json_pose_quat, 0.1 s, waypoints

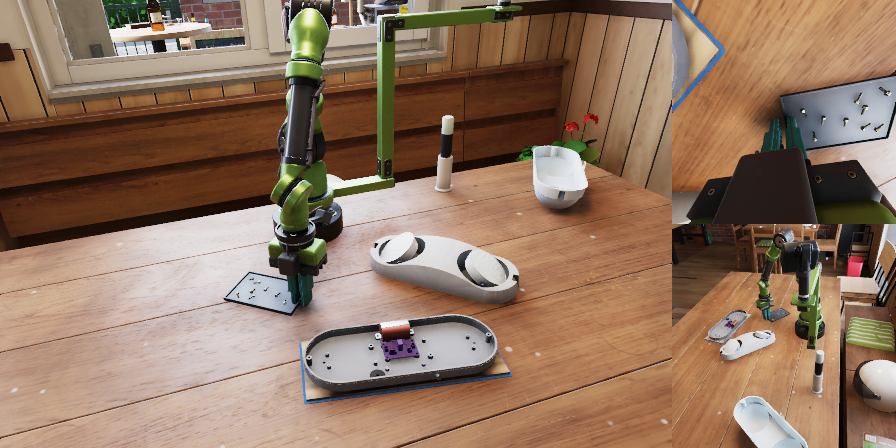R 275 -82 15, -1 0 -100, -63 -78 1, 10. Camera 967 -203 556, -84 24 -49, 30 95 -5
{"arm": {"position": [0.275, -0.082, 0.015], "rotation": [0.004, 0.943, -0.333, -0.004], "gripper": 0.010}}

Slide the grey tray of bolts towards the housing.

{"arm": {"position": [0.284, -0.075, 0.015], "rotation": [-0.002, 0.944, -0.331, 0.000]}}
